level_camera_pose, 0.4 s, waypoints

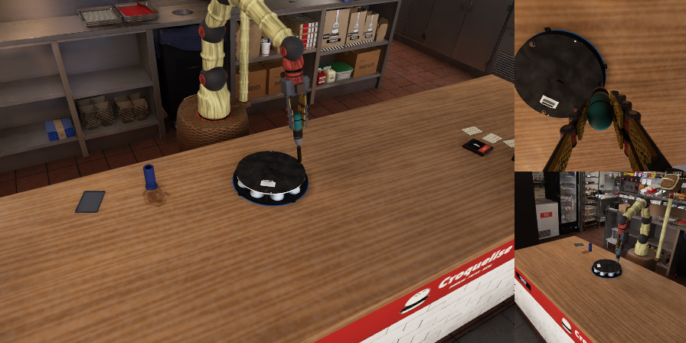R 177 752 1295, 15 98 -10, 89 -9 44, 35. Base. Camera 988, 2 61 79, 100 -3 0
R544688574515598490589491544035 B500500500

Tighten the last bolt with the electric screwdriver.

R544688574515598490589491544000
